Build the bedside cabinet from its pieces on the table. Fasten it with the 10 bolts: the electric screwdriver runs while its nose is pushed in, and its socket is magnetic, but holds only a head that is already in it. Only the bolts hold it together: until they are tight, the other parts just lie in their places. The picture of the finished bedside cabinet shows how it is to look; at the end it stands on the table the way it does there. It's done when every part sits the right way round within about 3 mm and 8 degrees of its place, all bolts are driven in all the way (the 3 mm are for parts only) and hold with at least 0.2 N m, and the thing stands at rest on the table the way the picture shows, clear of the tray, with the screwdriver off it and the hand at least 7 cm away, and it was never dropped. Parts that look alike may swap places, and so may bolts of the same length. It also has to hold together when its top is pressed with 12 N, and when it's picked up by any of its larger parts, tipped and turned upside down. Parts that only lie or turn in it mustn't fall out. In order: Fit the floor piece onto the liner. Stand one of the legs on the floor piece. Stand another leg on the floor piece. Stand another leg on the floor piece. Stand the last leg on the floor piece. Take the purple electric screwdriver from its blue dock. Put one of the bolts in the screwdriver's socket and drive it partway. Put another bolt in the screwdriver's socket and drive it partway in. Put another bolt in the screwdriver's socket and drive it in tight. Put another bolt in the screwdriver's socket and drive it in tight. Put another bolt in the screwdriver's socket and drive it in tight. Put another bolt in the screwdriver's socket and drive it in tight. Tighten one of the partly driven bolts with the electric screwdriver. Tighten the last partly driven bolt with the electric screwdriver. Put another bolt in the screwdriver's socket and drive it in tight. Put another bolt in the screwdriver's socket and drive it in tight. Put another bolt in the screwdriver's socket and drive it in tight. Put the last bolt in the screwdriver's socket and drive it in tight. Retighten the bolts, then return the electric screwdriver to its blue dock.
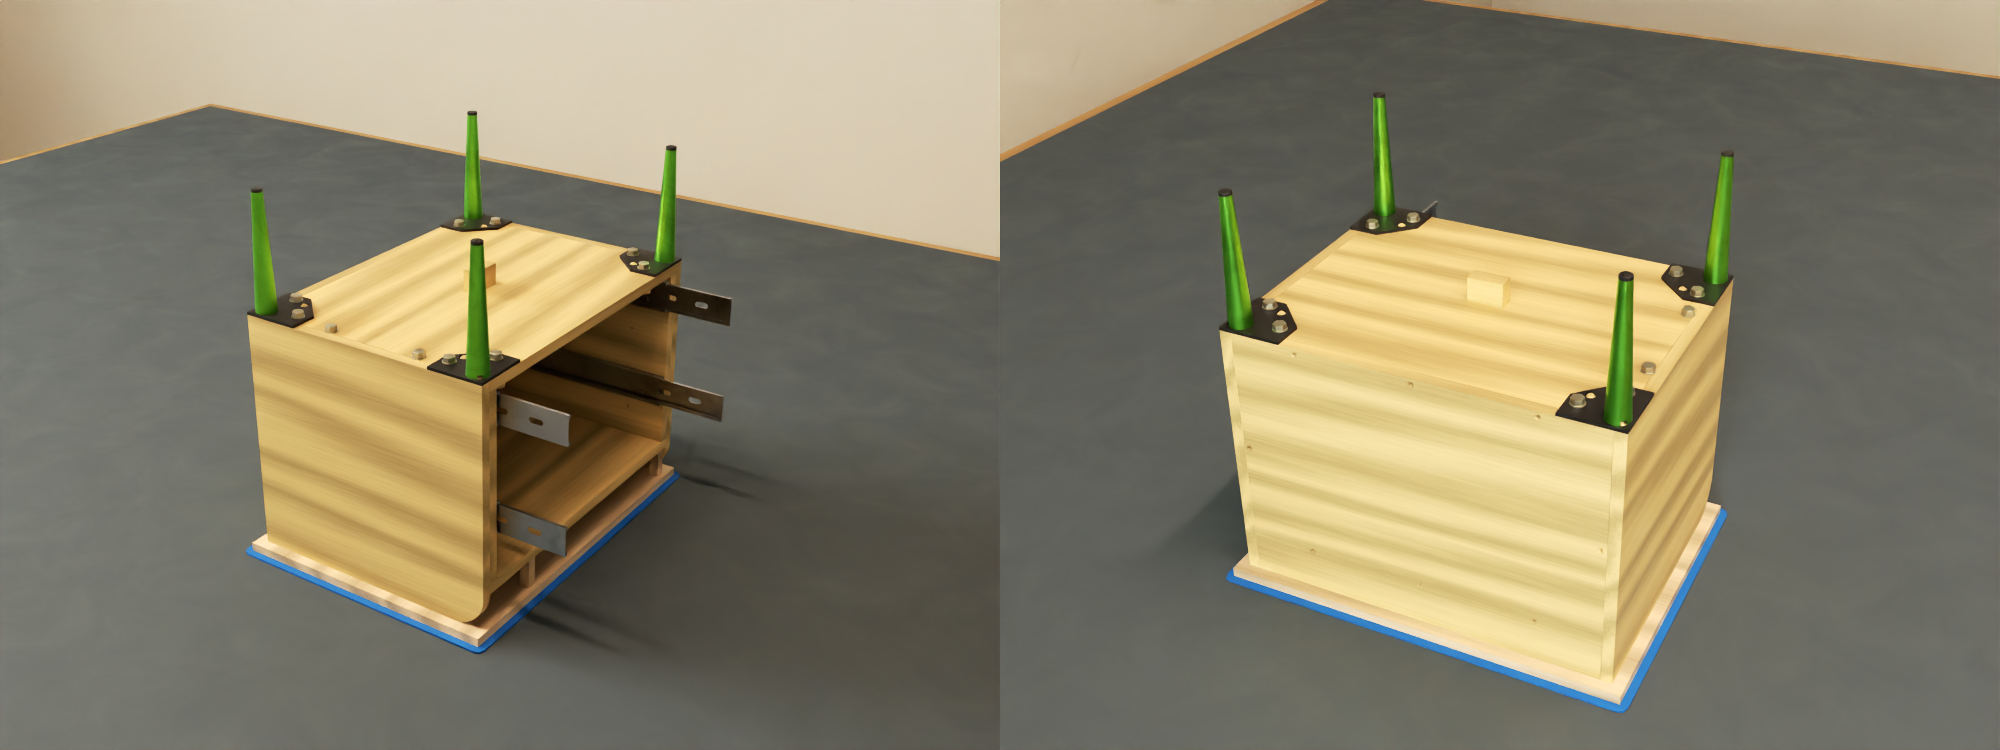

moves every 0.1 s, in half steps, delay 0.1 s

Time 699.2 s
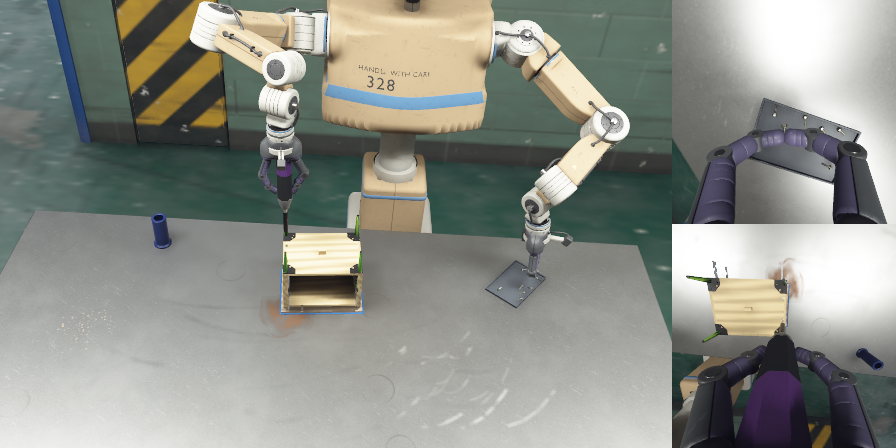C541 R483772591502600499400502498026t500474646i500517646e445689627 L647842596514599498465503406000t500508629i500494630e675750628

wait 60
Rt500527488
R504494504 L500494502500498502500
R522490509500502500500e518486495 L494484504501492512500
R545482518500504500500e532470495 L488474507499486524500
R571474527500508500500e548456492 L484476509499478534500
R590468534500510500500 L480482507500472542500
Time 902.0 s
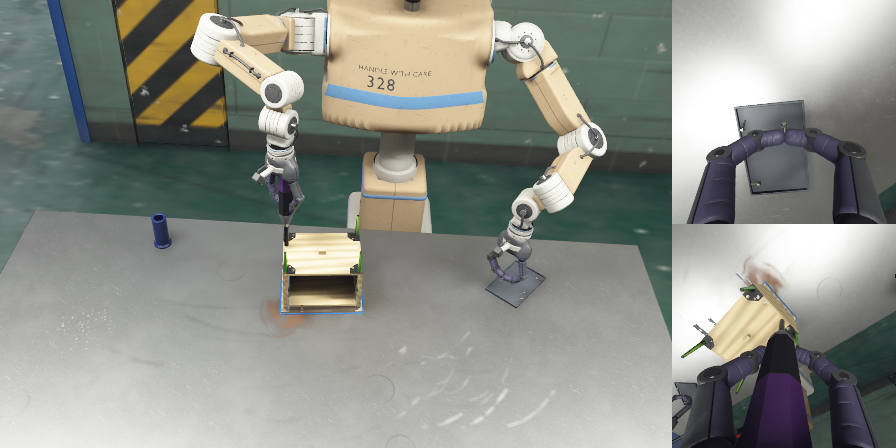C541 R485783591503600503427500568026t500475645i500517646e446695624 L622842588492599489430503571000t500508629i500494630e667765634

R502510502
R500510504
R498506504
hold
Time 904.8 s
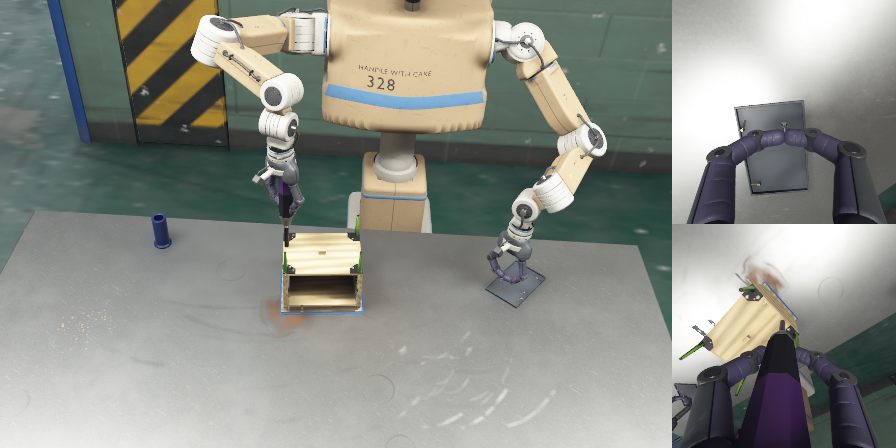C541 R485785591503600503427500569026t500474645i500517645e446696624 L622842588492599489430503571000t500508629i500494630e667765634

R498490504
R498484504
R500480504e508482502
R500476502
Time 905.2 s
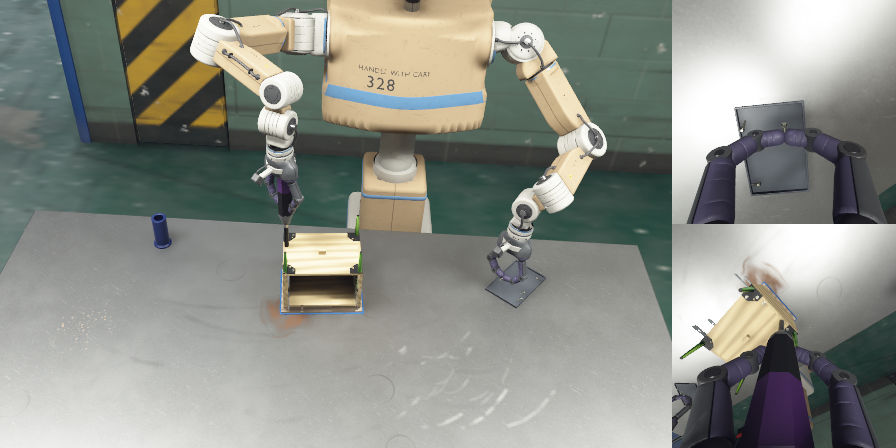C541 R485784591503600503427500569026t500474645i500517646e445695624 L622842588492599489430503571000t500508629i500494630e667766634

R502480502e510480502
R502488502
hold
hold
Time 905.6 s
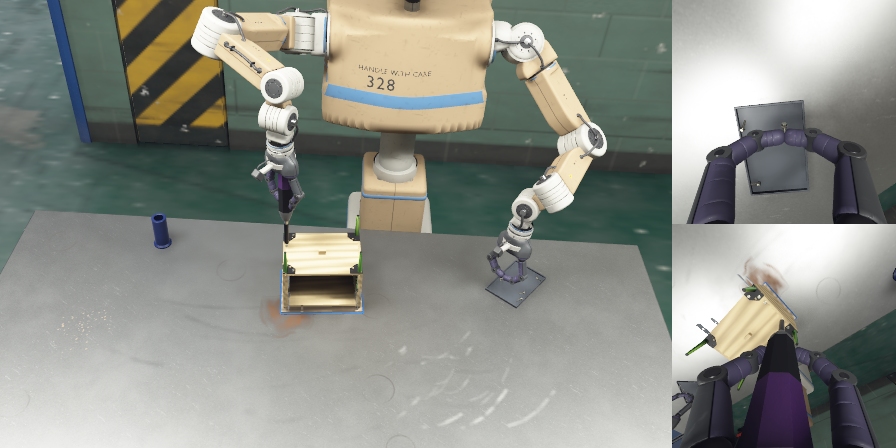C541 R485781591503600503427500569026t500474645i500517646e447691625 L622842588492599489430503571000t500508629i500494630e667765634

hold
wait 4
R500494502
R500480498
R500464490
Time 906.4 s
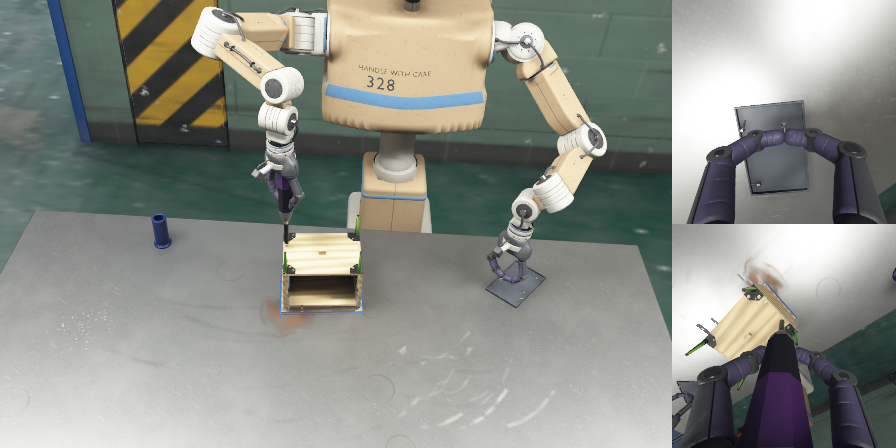C541 R485781591503600503427500569026t500474645i500517646e447691625 L622842588492599489430503571000t500508629i500494630e667765634

R501462468
R504474448
R504484444
R504490454
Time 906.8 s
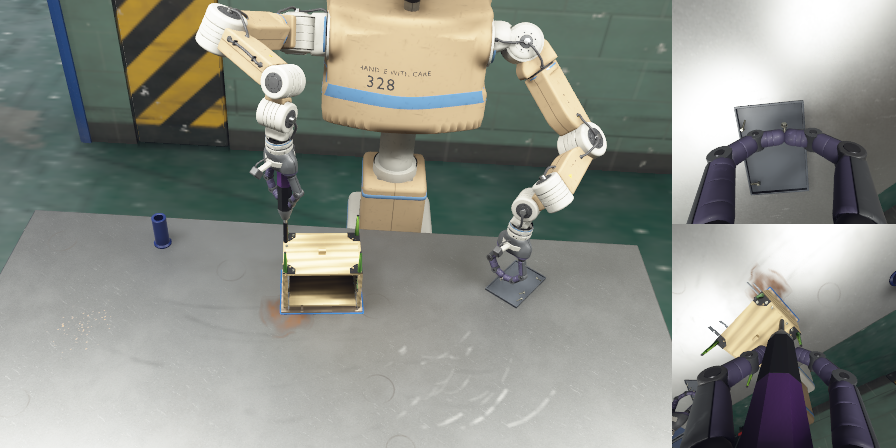C541 R485775584503600504427500569026t500474645i500517646e451689623 L622842588492599489430503571000t500508629i500494630e667765634

R501492474
hold
R500494502
hold
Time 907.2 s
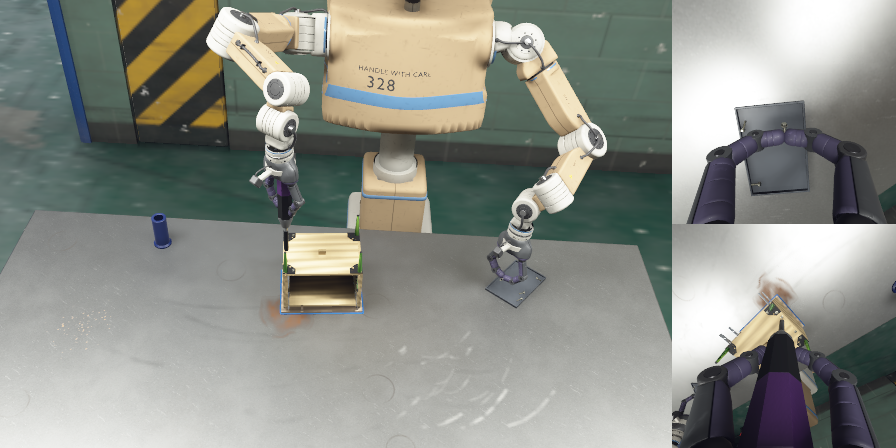C541 R485775578503600504427499569026t500474646i500517646e456689620 L622842588492599489430503571000t500508629i500494630e667765634

hold
hold
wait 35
R500496504
R498510504
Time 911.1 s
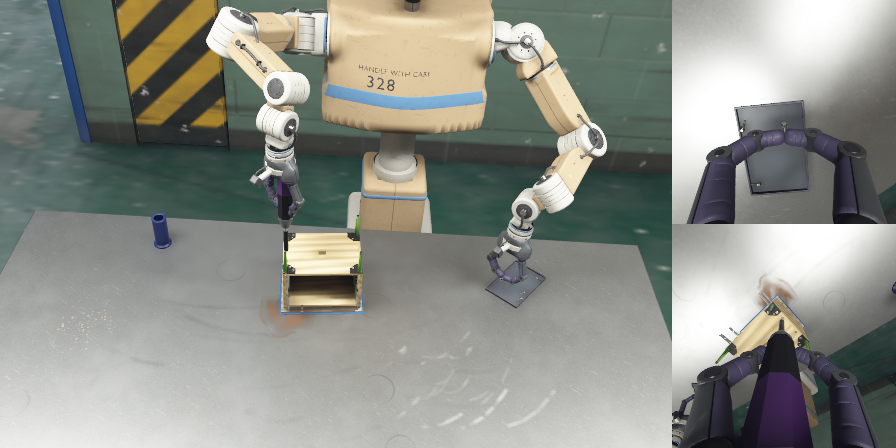C541 R486775578503600503427500569026t500474645i500517646e456689620 L622842588492599489430503571000t500508629i500494630e667765634

R498526504
R500530504
R500518504
R500506504
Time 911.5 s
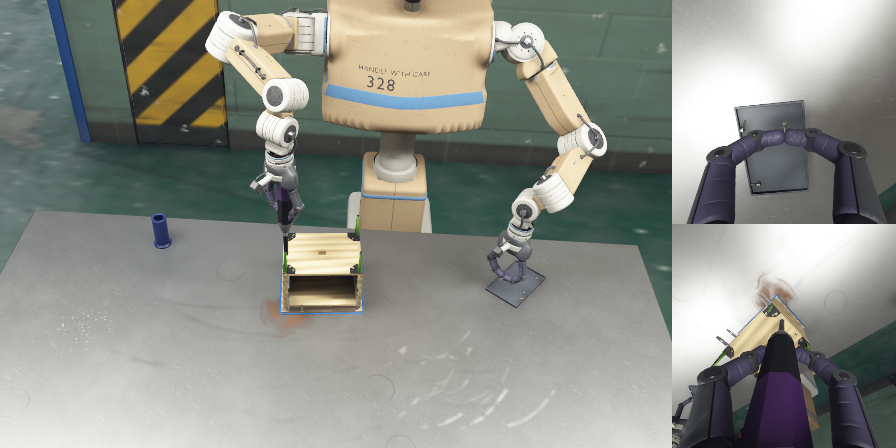C541 R485779578503600503427500569026t500474645i500517646e455691619 L622842588492599489430503571000t500508629i500494630e667765634

hold
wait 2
R500496502
hold
hold
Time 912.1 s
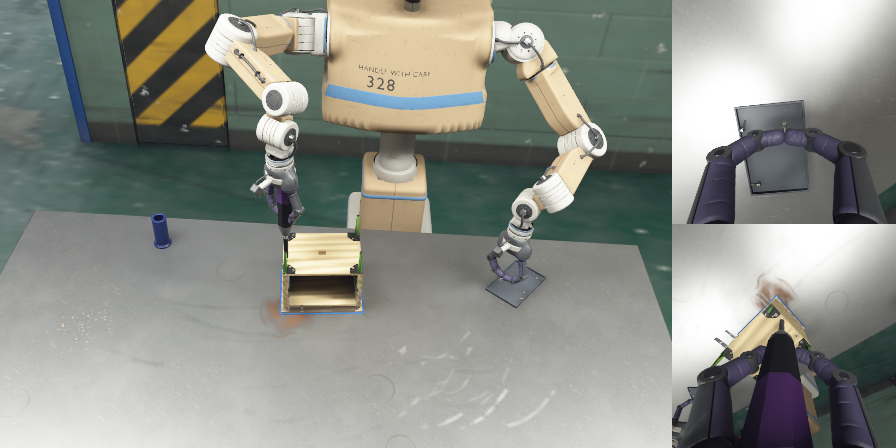C541 R485781578503600503427500569026t500474646i500517646e455692619 L622842588492599489430503571000t500508629i500494630e667765634

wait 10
R500500504
R502506502
R500508502
R500504502
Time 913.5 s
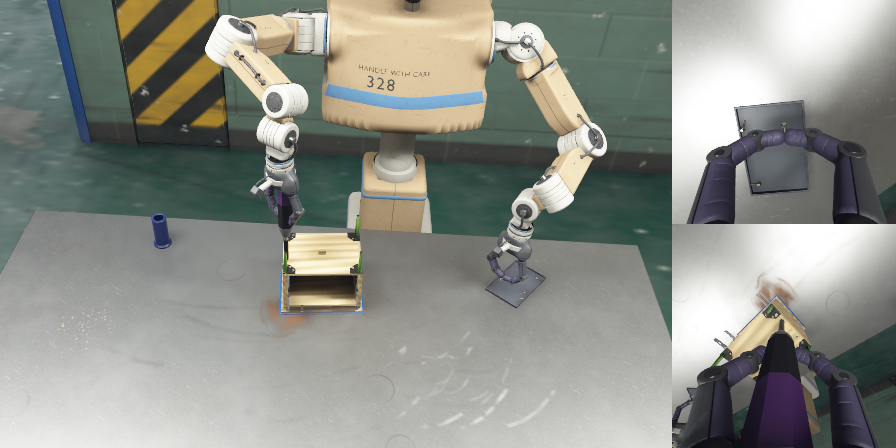C541 R486782578503600503427500569026t500474646i500517646e455693619 L622842588492599489430503571000t500508629i500494630e667765634

R500502504
R500502504
R500502504
R500506502
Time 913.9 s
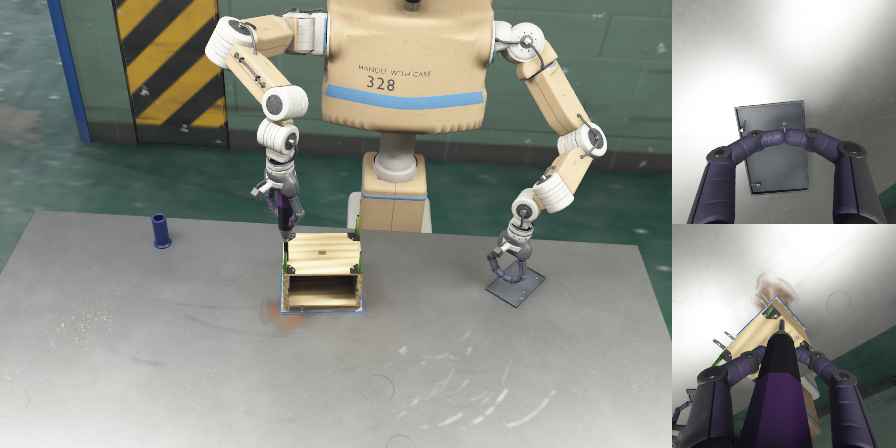C541 R486783578503600503427500569026t500474645i500517646e455694618 L622842588492599489430503571000t500508629i500494630e667765634

R500510502
R500512504
R498510504i500463479
hold
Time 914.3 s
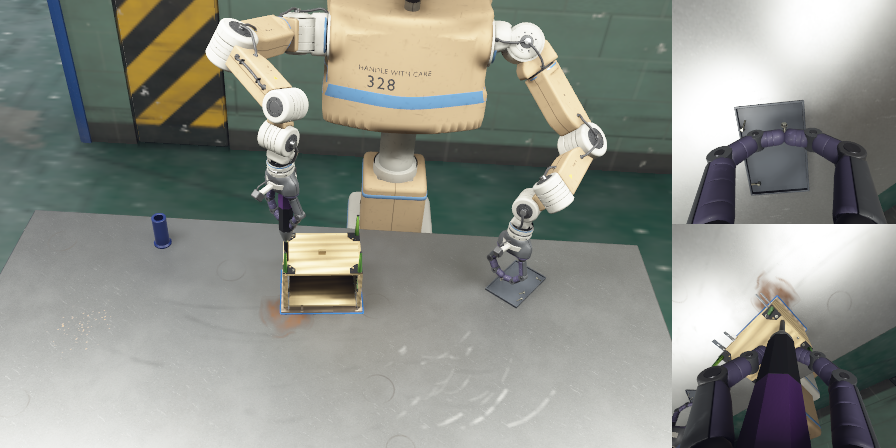C541 R486785578503600503427500569026t500474645i500517645e455695618 L622842588492599489430503571000t500508629i500494630e667765634

hold
R498502502
hold
R500502504
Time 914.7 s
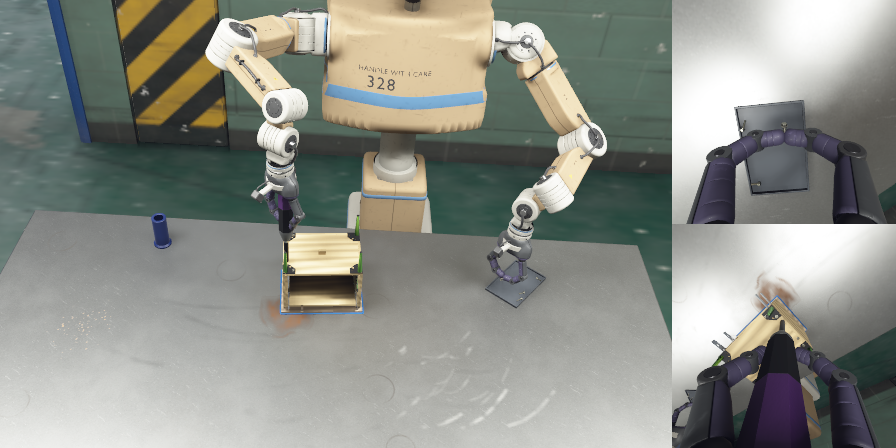C541 R486785577503600503427500569026t500474645i500517645e455695618 L622842588492599489430503571000t500508629i500494630e667765634

hold
R498502504
hold
hold
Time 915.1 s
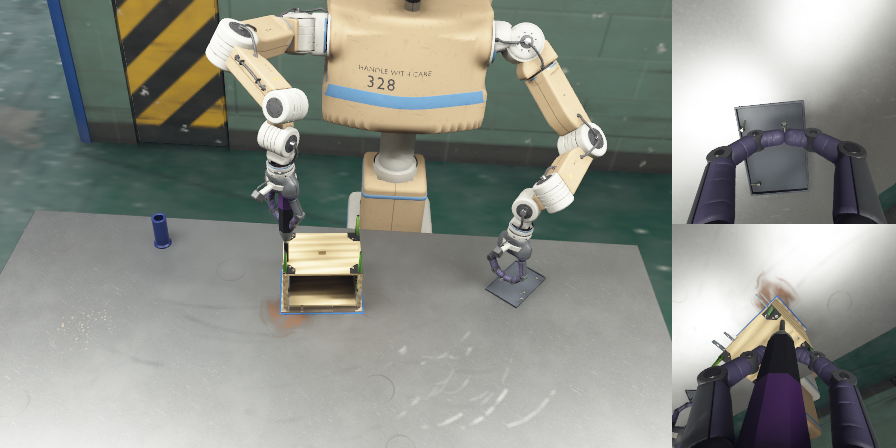C541 R486785578503600503427500569026t500474645i500517646e455695618 L622842588492599489430503571000t500508629i500494630e667765634

hold
hold
R498502504
hold
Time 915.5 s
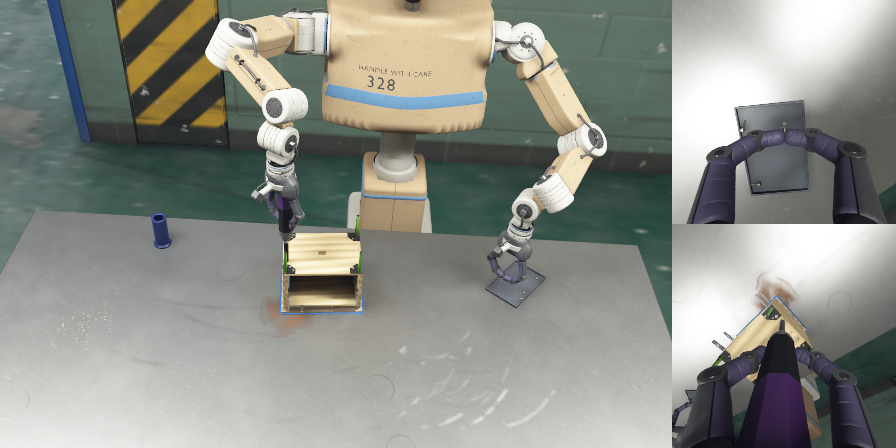C541 R486785578503600503427500569026t500474645i500517646e455695618 L622842588492599489430503571000t500508629i500494630e667765634

hold
hold
hold
R500502506
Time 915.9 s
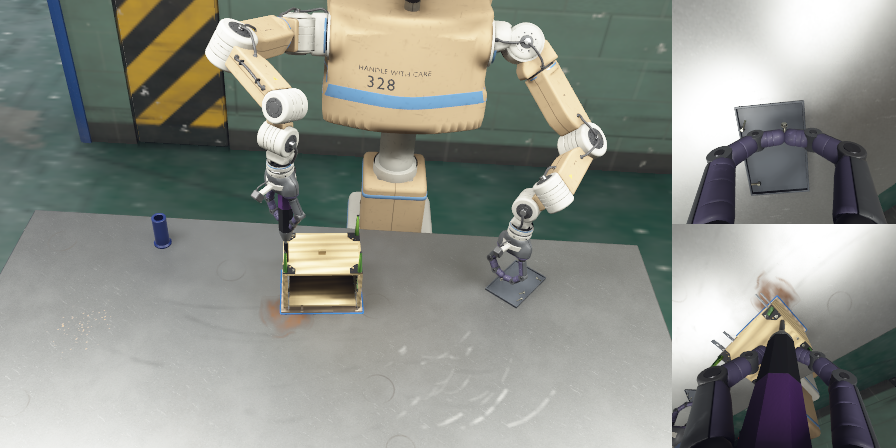C541 R486785578503600503427500568026t500474645i500517646e455695618 L622842588492599489430503571000t500508629i500494630e667765634

hold
R498502504
hold
hold
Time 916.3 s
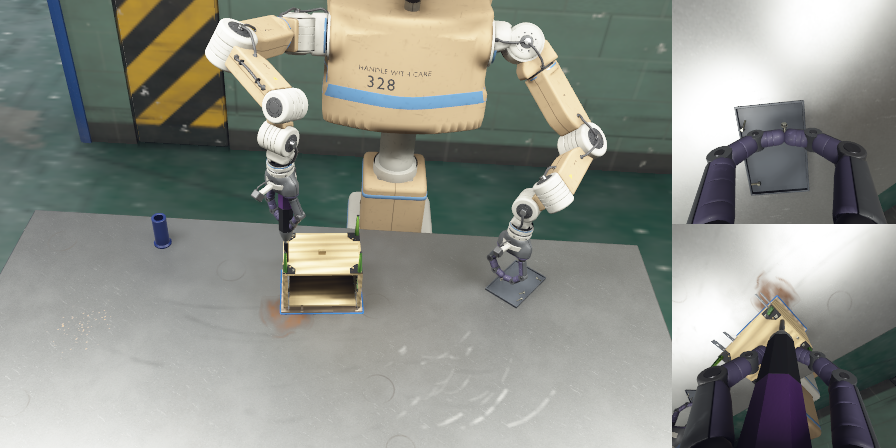C541 R486785578503600503427500569026t500474645i500517646e455695618 L622842588492599489430503571000t500508629i500494630e667765634

hold
hold
hold
hold
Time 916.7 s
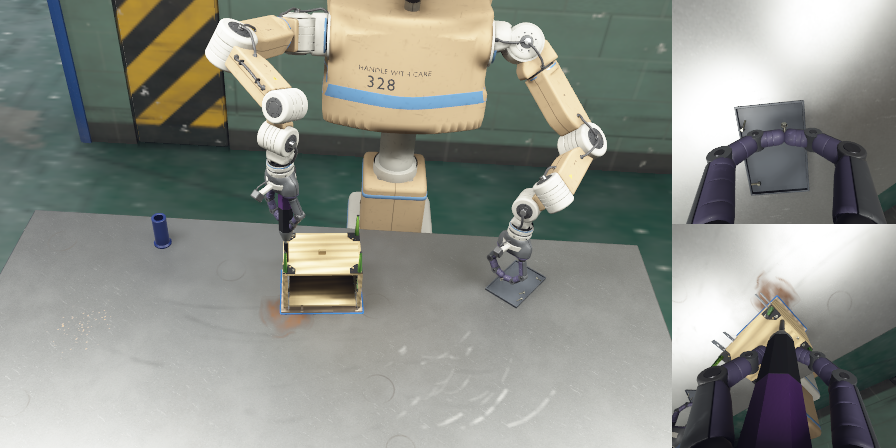C541 R486785578503600503427500569026t500474645i500517646e455695618 L622842588492599489430503571000t500508629i500494630e667765634

hold
R498502502
R498496502
R498488504
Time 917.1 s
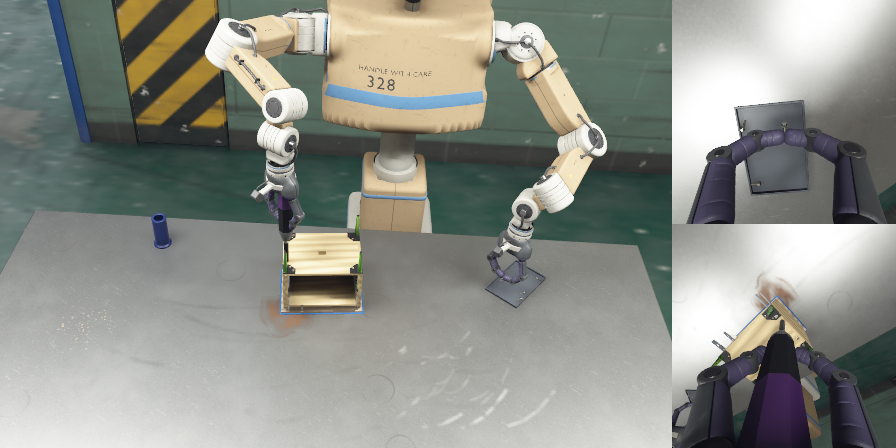C541 R486785578503600503427500569026t500474645i500517646e455695618 L622842588492599489430503571000t500508629i500494630e667765634

R500484504
R500480502i500462478
R502478502
R502482504
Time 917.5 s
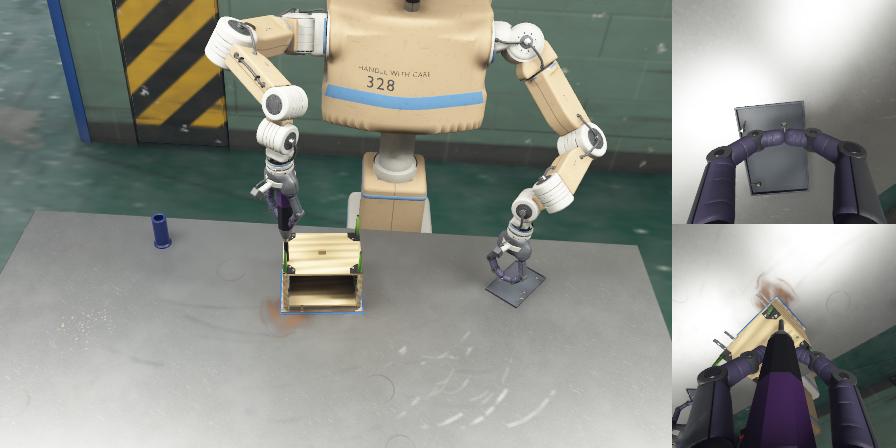C541 R485782577503600503427500569026t500474645i500517646e455694619 L622842588492599489430503571000t500508629i500494630e667765634

hold
R500492502
hold
hold
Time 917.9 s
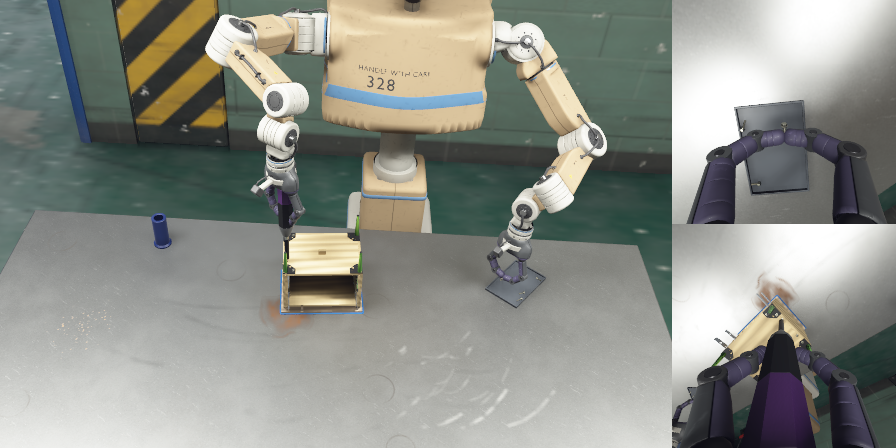C541 R486781578503600503427500569026t500474645i500517646e455693619 L622842588492599489430503571000t500508629i500494630e667765634

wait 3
R500490502
R498478504
R498468504
R498464504
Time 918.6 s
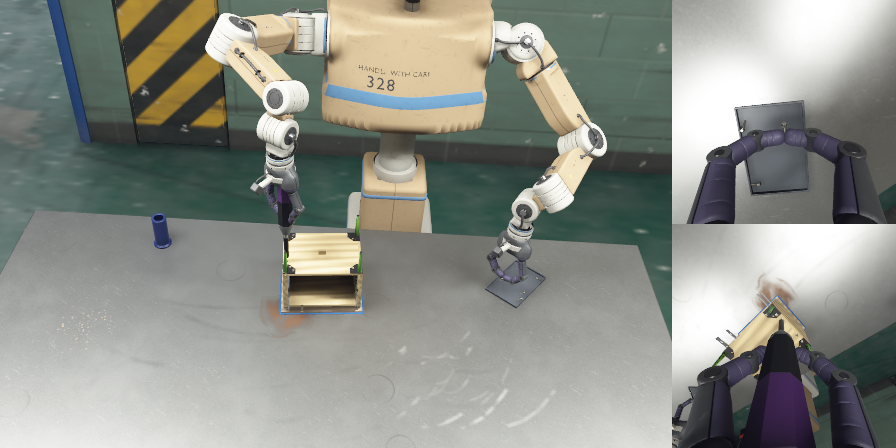C541 R485779578503600503427500569026t500474645i500517646e455692619 L622842588492599489430503571000t500508629i500494630e667765634

R500472504500500498500
R500482502
hold
Ri500462477
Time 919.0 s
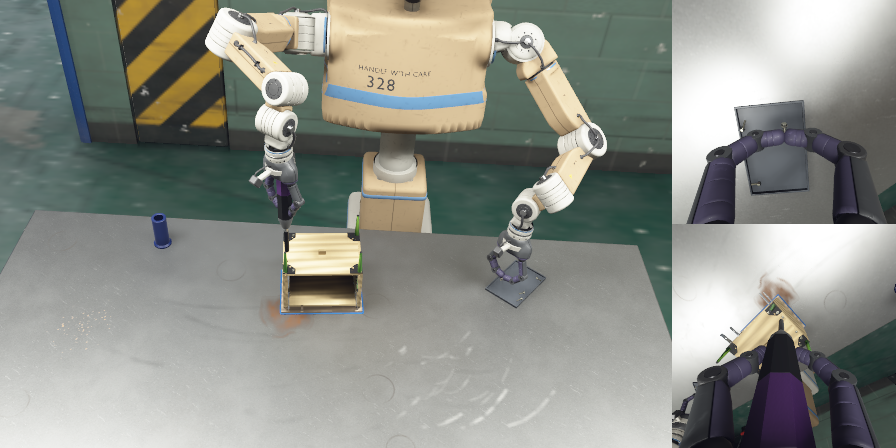C541 R485775578504600503427501569026t500474645i500517646e455689620 L622842588492599489430503571000t500508629i500494630e667765634

hold
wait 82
R506494506 L496492504498500502500
R523488515500502500500e512488499 L486474509494502508500e516486499
R543482528500506502500 L471460515491506516500
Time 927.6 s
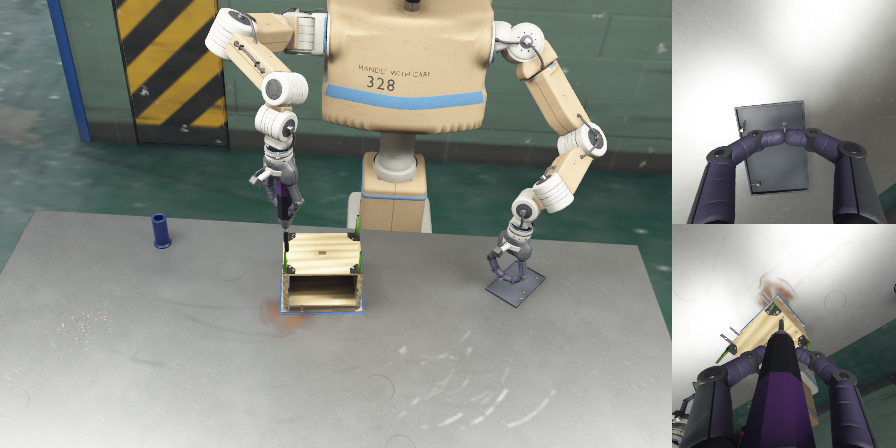C541 R486775578504600503427500569026t500474645i500517646e455689620 L622842588492599488430503571000t500508629i500494630e667765634

R564474541500510502500e520478501 L453456524487510529500
R578472549500514500500e526476501 L439458529484512537500
R584470553500514500500e534468503 L435460531482512539500
R586470552500514500500 L433460531480512539500
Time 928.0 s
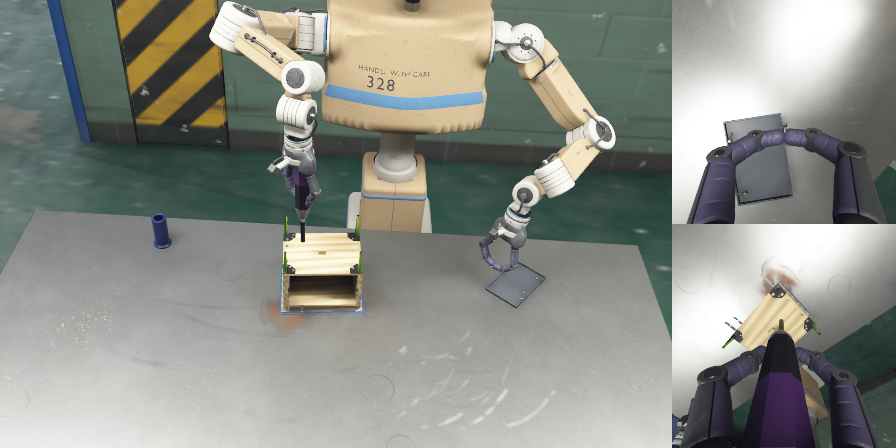C541 R498771584503600503432500573026t500474645i500517646e459685621 L612834592474595481434497575000t500508629i500494630e674764640

R586468552500514500500 L435460529478510539500
R586468552502516498500 L435460529478510541500
R586466550502516498500 L431460529478510541500
R582466549502514500500e556478498 L433460529476510539500
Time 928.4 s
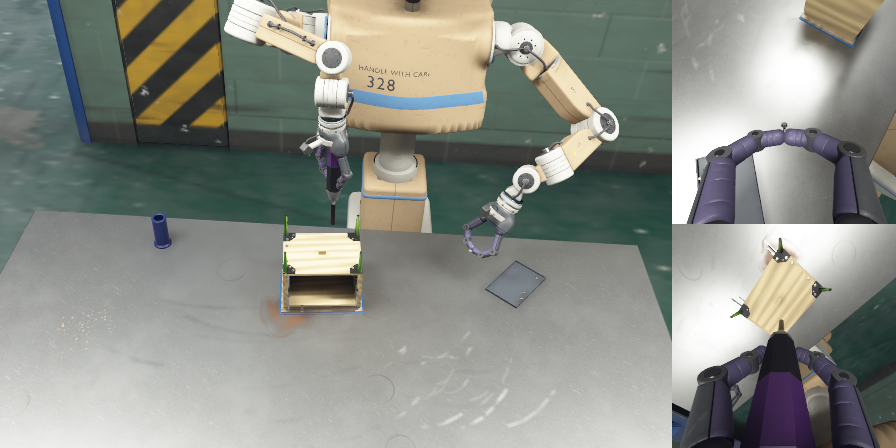C541 R516766595503600502440500580026t500474645i500517646e467680621 L598825598449581471441492581000t500507629i500494630e680765653

R586466550502514500500 L431458529474510539500
R588466554502514500500 L431456529474508539500
R584468550500514500500 L429458531474508539500
R574470545500514500500 L429460531474506539500
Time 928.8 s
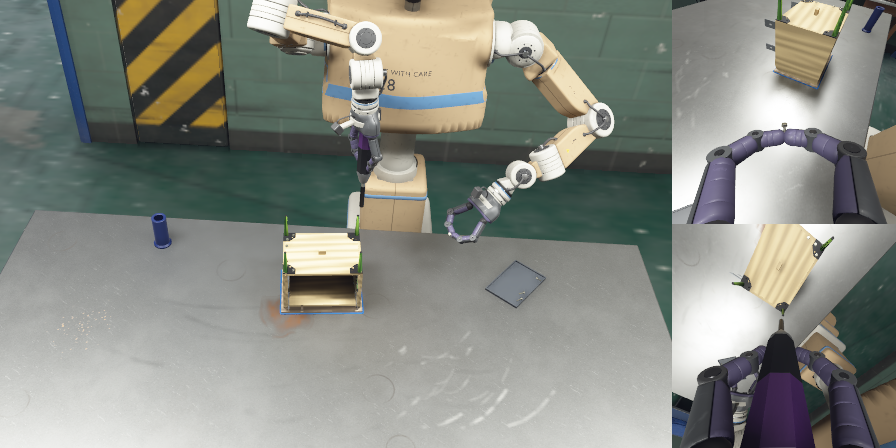C541 R534760604502600503448499586026t500475645i500517646e479676620 L585816604428559464449491586000t500507629i500494630e680768664

R560476536500510498500 L429460529474506539500
R539484524502506498500 L429460527474506537500
R516490511 L429462527474504537500
R502494504 L427462527475504535500
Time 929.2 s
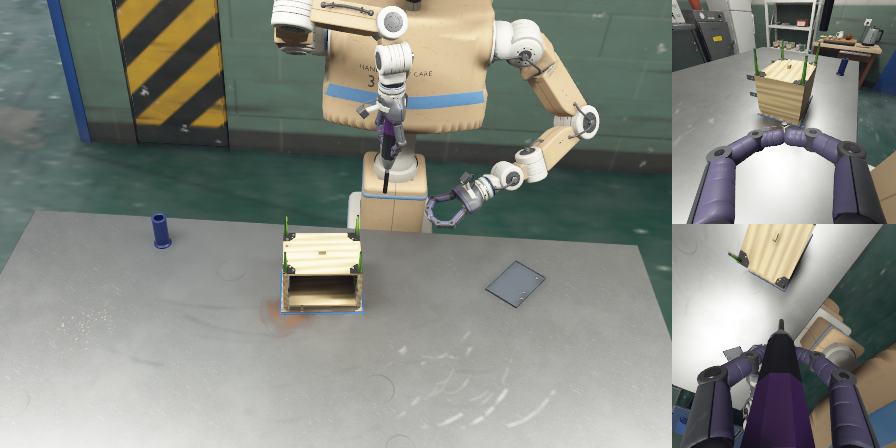C541 R547756611502600503455498589026t500475645i500517646e489674621 L571807610414531459456494590000t500507629i500494630e674775673

L423464523477504531500
L420466511481502525500
L422470495489502516500
L427470487
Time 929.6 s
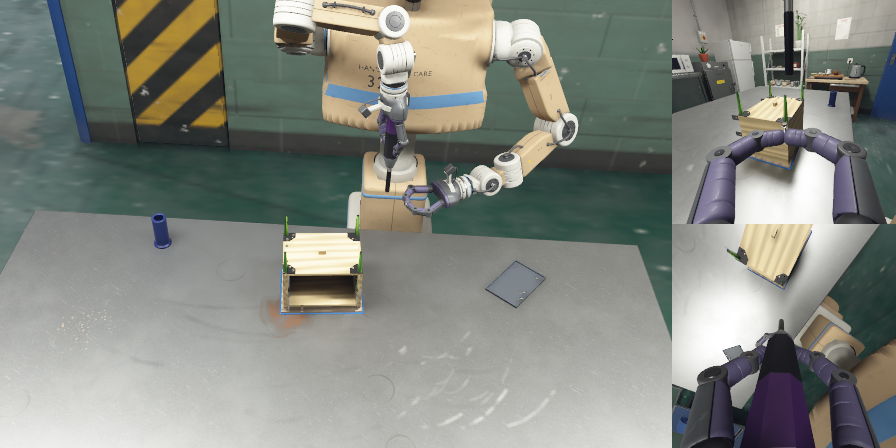C541 R547755612503600503455498589026t500475645i500517646e490674621 L556799614409505459458499591000t500507629i500494630e662783677

L447468486
L468468491
L486480497
L496492500i500504498
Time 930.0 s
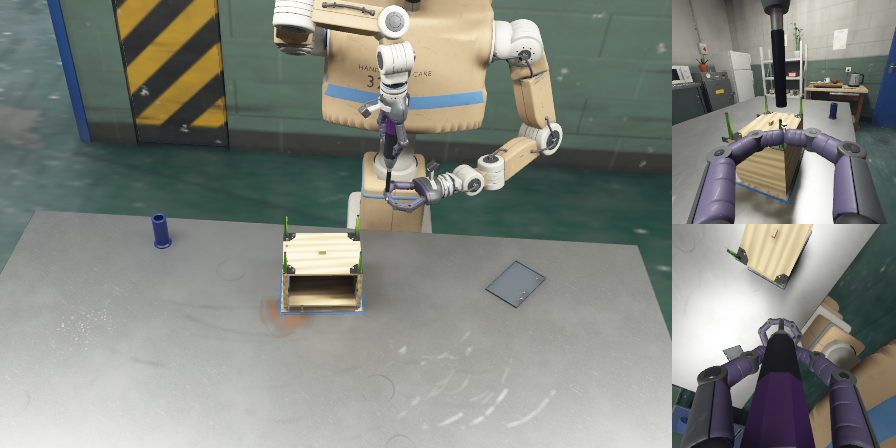C541 R547755612503600504455498589026t500475645i500517646e490674621 L545793611409501459459499591000t500507629i500494630e653787673

hold
hold
hold
hold
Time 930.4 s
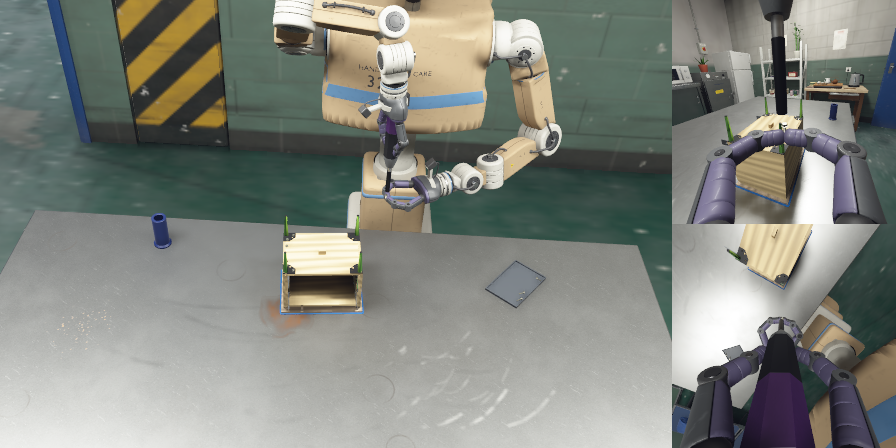C541 R547755612503600503455498589026t500475645i500517646e490674621 L544792611409501459459499591000t500507629i500494630e653787672

hold
hold
Ri500462476
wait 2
Ri500462477
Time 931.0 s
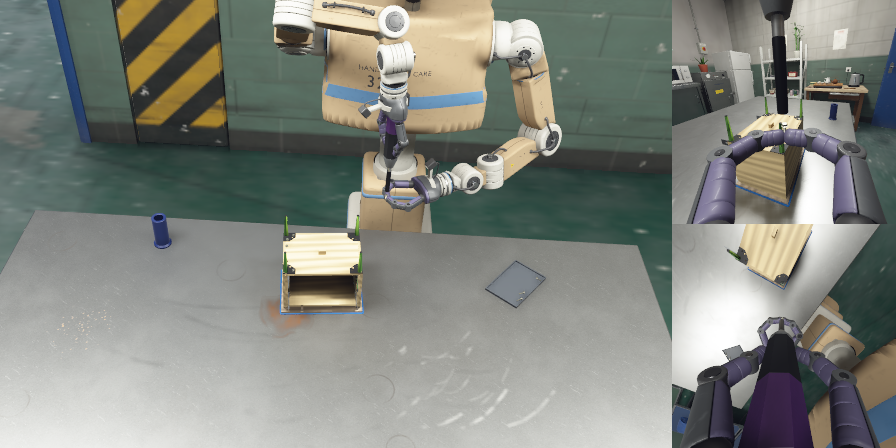C541 R547755612503600504455498589026t500474645i500517646e490674621 L544792611409501459459499591000t500507629i500494630e653787672

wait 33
L498494502
L500488500500504500500
L500484500500506500500
L500486500
L500488502
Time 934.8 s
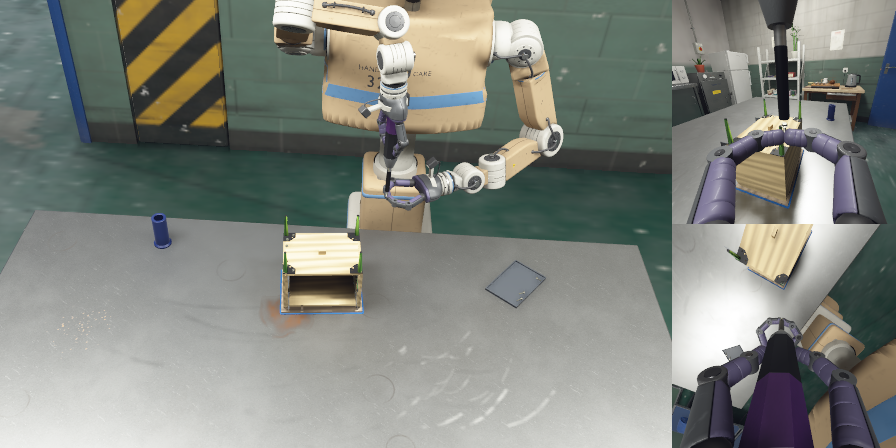C541 R547755612503600504455498589026t500474645i500517646e490674621 L544790610408501462462499592000t500507629i500494630e654787671

hold
L498494504500498500500
hold
L498496502500496500500
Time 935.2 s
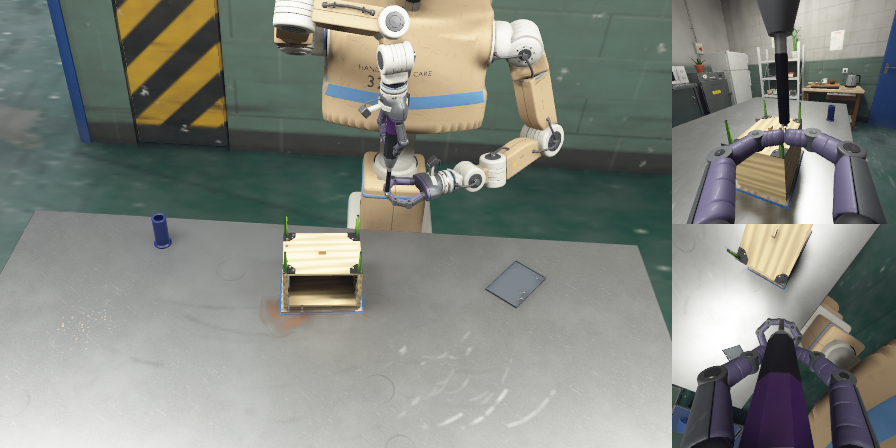C541 R547755612503600504455498589026t500474645i500517646e490674621 L544789610408501461461499592000t500507629i500494630e654786671

hold
L498496502
L498496502498498500500
hold
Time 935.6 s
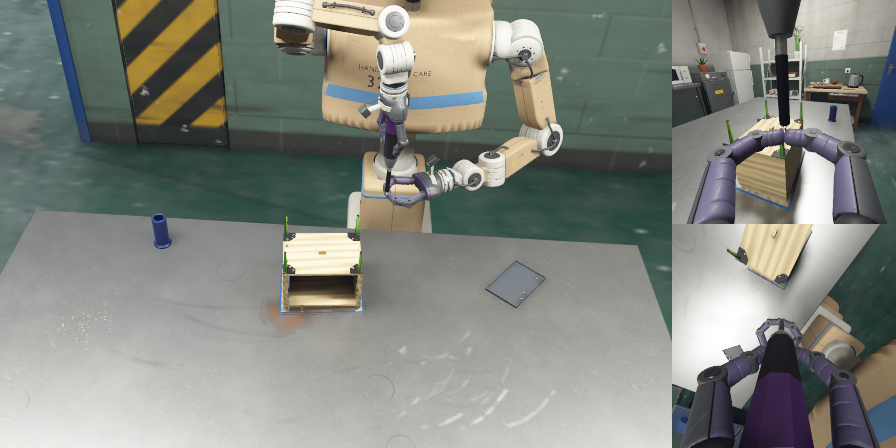C541 R547755612503600504455498589026t500474645i500517646e490674621 L544789610409501460460499591000t500507629i500494630e653787672

L500496504500498500500
L500496502500498500500
L500496502500496500500
L498496502
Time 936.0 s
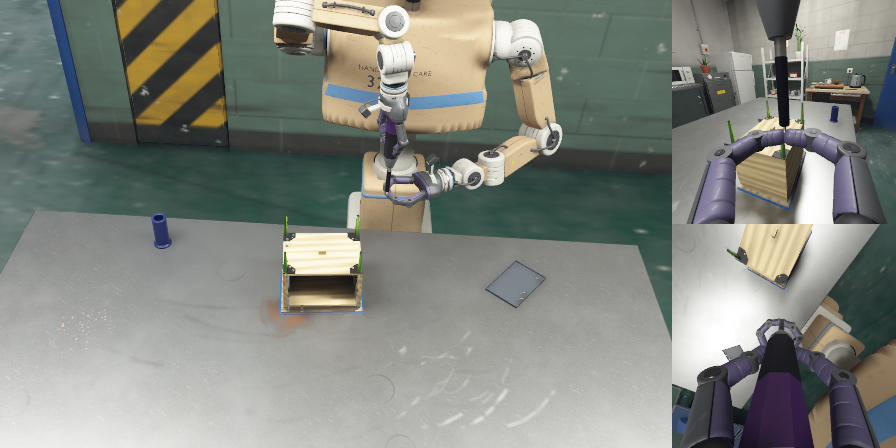C541 R547755612503600504455498589026t500474645i500517646e490674621 L544789610409501458458500591000t500507629i500494630e653787673

L498494504500498500500
L498496502500498500500
L498496502
L498496502500498500500
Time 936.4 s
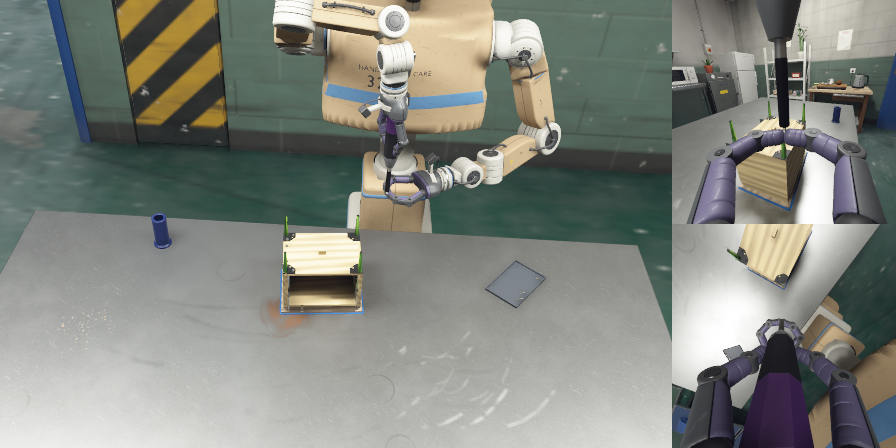C541 R547755612503600503455498589026t500474645i500517646e490674621 L544788610410501456456499590000t500507629i500494630e653787674

hold
L498498502500498500500
L498498502500496500500
hold
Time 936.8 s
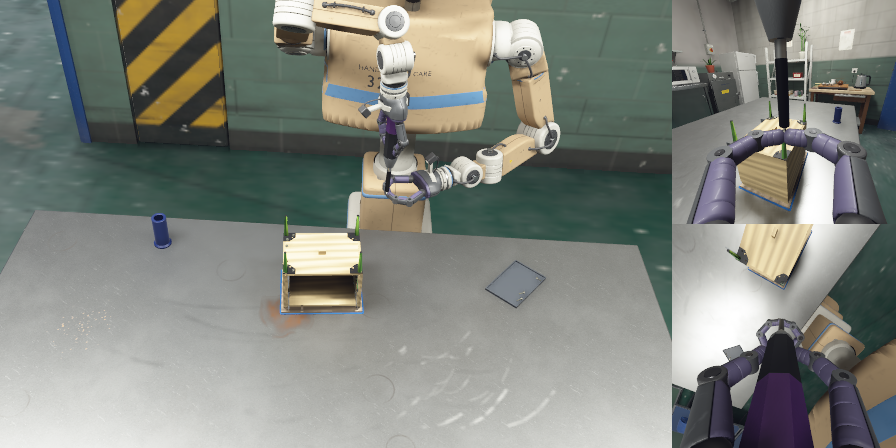C541 R547755612503600503455498589026t500474645i500517646e490674621 L544788610411501455455499589000t500507629i500494630e652787675

L500496504
L500496502498498500500
L498496502
L498496502500498500500
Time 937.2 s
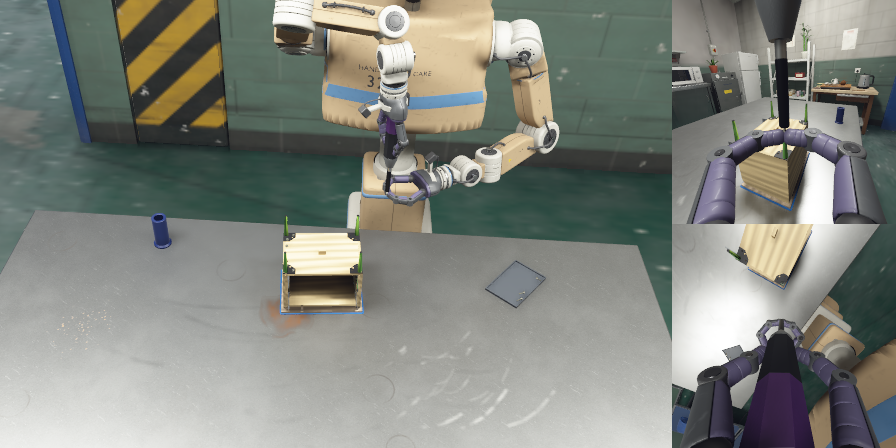C541 R547755612503600503455498589026t500474645i500517646e490674621 L545788610411501454454500589000t500507629i500494630e652787676

L498496502500498500500
L500500502
L500504502500504500500
L500512502500508500500
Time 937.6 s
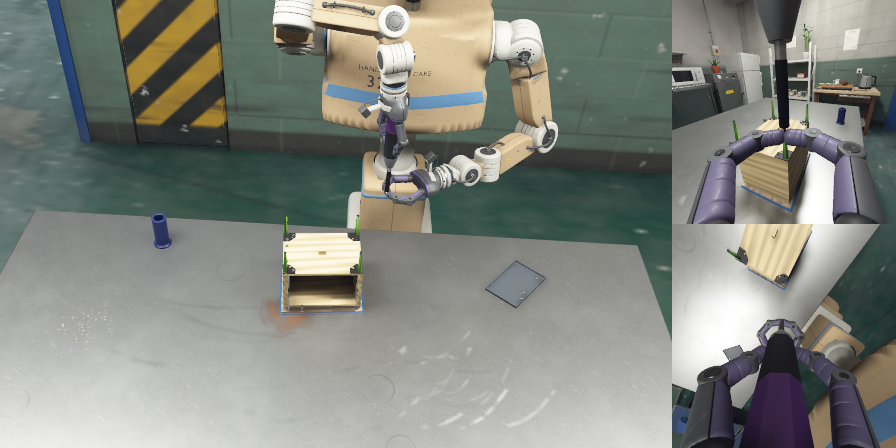C541 R547755612503600503455498589026t500474646i500517646e490674621 L544788610412500453453499588000t500507629i500494630e651787677

L498520502500508500500
L498522502
Lt500498499
Li500503499
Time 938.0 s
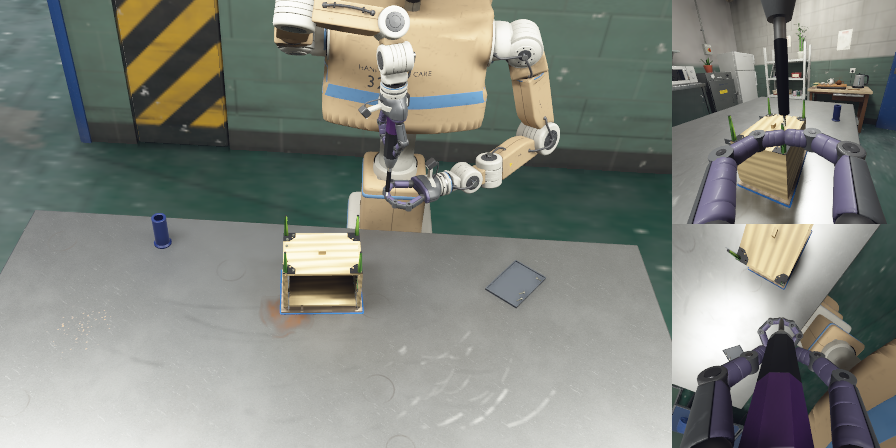C541 R547755612503600504455498589026t500474645i500517646e490674621 L544792610410500457457499590000t500507629i500496629e652787674

L498498502
hold
Lt500498499e469508529
hold
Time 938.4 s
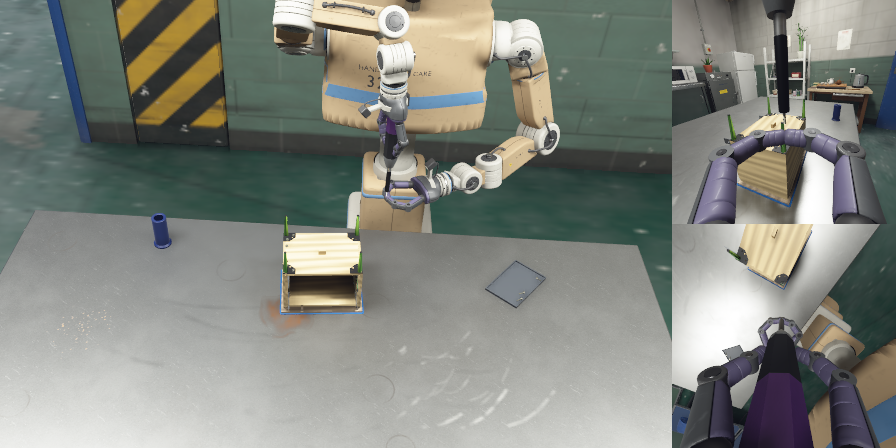C541 R547755612503600503455498589026t500474645i500517646e490674621 L544792610410500457457499590000t500506629i500496629e652787674

L500500504
hold
hold
hold
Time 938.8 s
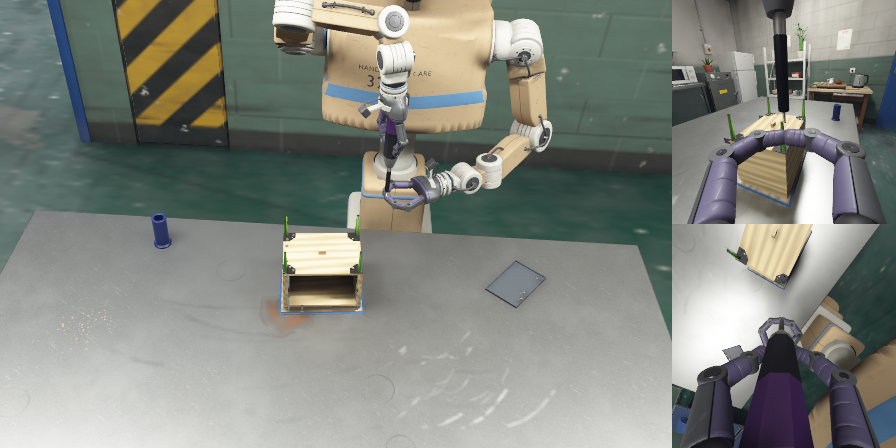C541 R547755612503600503455498589026t500474645i500517646e490674621 L544793610410500457457499590000t500506629i500496629e648788678

hold
hold
hold
hold
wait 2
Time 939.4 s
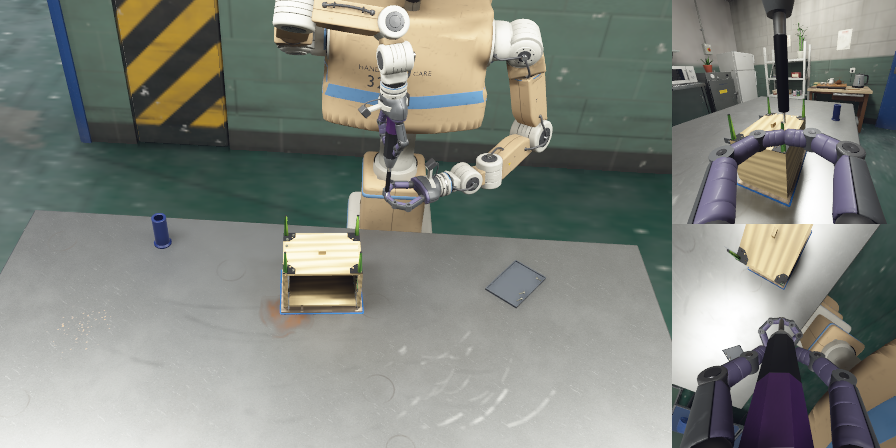C541 R547755612503600504455498589026t500474645i500517646e490674621 L544793610410500457457499590000t500506629i500496629e648788678

hold
hold
hold
hold
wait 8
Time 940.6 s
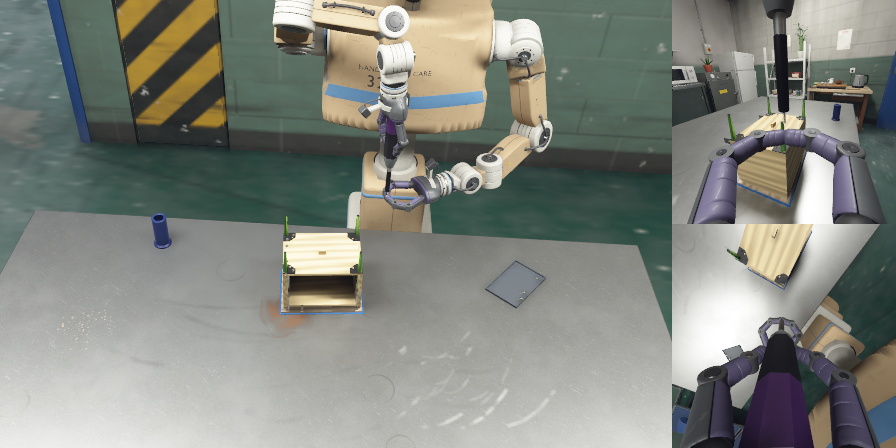C541 R547755612503600504455498589026t500474645i500517646e490674621 L544793610410500457457499590000t500506629i500496629e648788678

hold
hold
hold
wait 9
R498494502 Li500502499
